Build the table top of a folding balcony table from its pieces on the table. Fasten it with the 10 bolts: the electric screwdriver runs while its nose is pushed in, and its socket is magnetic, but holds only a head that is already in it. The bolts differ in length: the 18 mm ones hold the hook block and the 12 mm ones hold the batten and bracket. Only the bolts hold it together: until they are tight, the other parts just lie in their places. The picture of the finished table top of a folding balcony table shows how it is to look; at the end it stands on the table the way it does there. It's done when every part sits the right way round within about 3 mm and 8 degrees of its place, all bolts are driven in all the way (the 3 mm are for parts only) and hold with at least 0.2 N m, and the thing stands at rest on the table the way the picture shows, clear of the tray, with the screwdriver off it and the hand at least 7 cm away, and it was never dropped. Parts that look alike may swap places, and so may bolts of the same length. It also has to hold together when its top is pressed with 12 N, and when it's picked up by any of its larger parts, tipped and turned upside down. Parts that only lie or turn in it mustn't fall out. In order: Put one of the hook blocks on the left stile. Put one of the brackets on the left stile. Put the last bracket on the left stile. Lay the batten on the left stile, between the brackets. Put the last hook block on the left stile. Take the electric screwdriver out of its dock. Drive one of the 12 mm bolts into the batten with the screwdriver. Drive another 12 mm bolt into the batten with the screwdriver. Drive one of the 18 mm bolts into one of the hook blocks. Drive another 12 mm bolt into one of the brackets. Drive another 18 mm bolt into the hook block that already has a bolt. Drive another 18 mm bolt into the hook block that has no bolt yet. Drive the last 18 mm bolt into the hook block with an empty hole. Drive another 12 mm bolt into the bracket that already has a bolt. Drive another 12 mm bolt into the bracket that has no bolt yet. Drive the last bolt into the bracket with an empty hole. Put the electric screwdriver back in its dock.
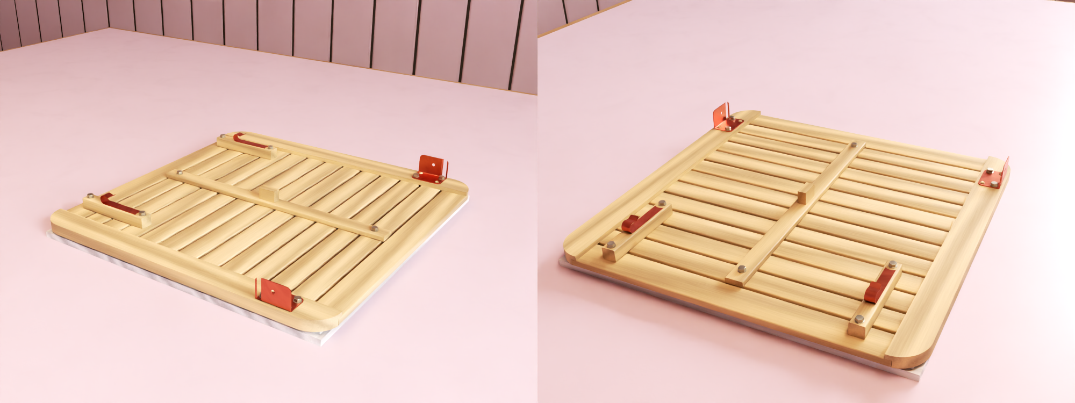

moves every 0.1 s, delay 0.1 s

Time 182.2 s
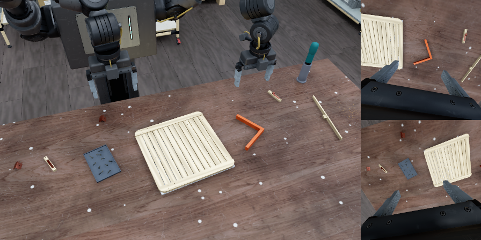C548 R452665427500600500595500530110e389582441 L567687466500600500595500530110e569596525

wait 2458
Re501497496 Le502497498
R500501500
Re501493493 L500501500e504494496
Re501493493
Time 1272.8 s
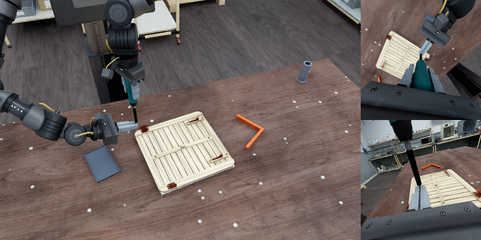C548 R463714438589523539540499408002e348663431 L462676438500600500437500578034e514579454

L500499501500545500500e495490502
L499498501500546500500
L500498501500545500500
L500498501501546500500
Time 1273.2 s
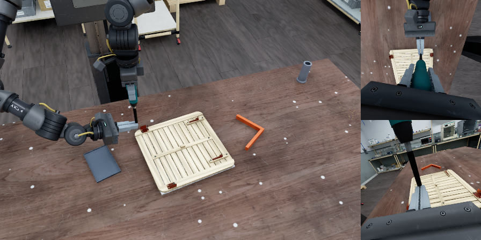C548 R463714438589522539540499408002e348663431 L463677438500600500493500600034e513576455

L501499501501545500500
R500500500 L501499501500544500500e493490503
L501499501500543500500
L500498501500542500500
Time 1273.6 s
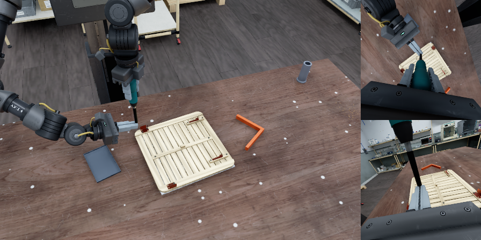C548 R463714438589522539540500408002e348664431 L463677438499600500556500583034e511572456

L500499501500527500500
L500500500501506500500
L500501500501492499500
L500500500500489499500
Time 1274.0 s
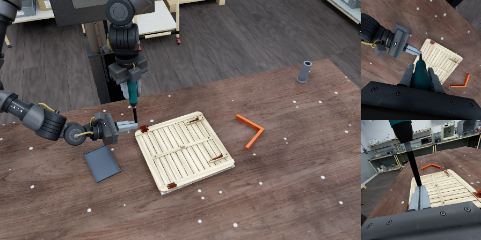C548 R463714438589523539540499408002e348664431 L463677438499600500578500563034e510571456

L500499501500493500500
L500497501
hold
hold
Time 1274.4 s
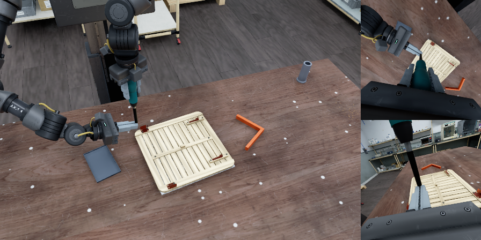C548 R463714438589523539540499408002e348664431 L463677438500600501571500570034e510571456

hold
hold
L499498501
hold
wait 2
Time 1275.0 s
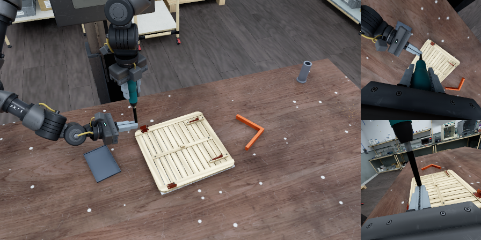C548 R463714438589522539540499408002e348664431 L462677438500600500571500570034e510571456

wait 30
R500501500500500500514
R500501500500500500508
hold
hold
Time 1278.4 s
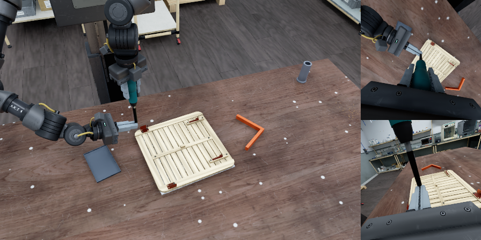C548 R463714438589522539540499408011e348664431 L462677438500600501571500570034e510571456

R499500500
R494500498
R488500495 L501498500
R478499491 L501494499
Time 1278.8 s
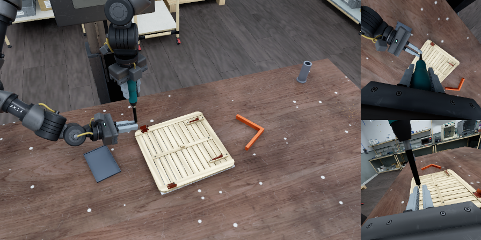C548 R462714437589522539540499408010e347663431 L462676438499600501571500570034e510571456

R469498487500500500540 L502489496500498500500
R459496483500500500540 L507489488500494500500
R453492481500500500540 L513492480500491500500
R448488480500500500540 L520499470500487499500
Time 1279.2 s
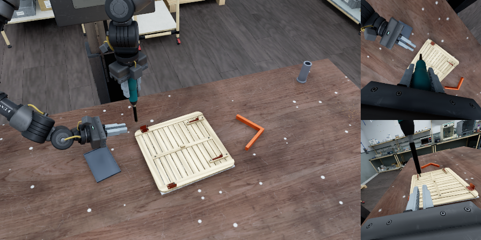C548 R449713432589522539540499408023e336658431 L464673435499600501568500573034e512569457

R447484481500500500530 L525505463499484500500
R446482484 L528512457499481500500
R445481486 L530516455499480500500
R446480487 L530519454500480500500
